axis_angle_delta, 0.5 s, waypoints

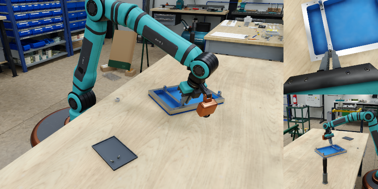R 713 -133 53, -30 32 -90, 74 67 0, 10. Base. Camera 812 -1023 518, -29 85 -44, 94 33 0

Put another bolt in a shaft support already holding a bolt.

position: 0.0 0.0 5.0; rotation: -0.74 -0.61 0.29 0.1
